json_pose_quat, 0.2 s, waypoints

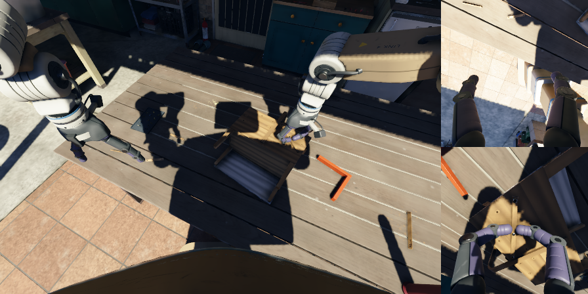R 471 -241 148, 0 0 -100, -29 96 0, 5, tips 0 -12 130, 0 10 130. L 338 282 253, 1 0 -100, 0 -100 0, 126, tips 0 75 146, 0 -74 147. Base. Head 0 55. Camera 91 1 657, 57 0 -82, 0 -100 0
{"right": {"position": [0.471, -0.241, 0.148], "rotation": [0.001, 0.148, -0.989, 0.002], "gripper": 0.005, "thumb": [0.000, -0.012, 0.130], "index": [0.000, 0.010, 0.130]}, "left": {"position": [0.338, 0.282, 0.253], "rotation": [0.002, -1.000, 0.000, -0.003], "gripper": 0.126, "thumb": [0.000, 0.075, 0.146], "index": [0.000, -0.074, 0.147]}, "base": [0.000, 0.000, 0.000], "head": [0.000, 0.959]}

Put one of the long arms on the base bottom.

{"right": {"gripper": 0.012, "thumb": [0.000, -0.015, 0.130], "index": [0.000, 0.013, 0.130]}}
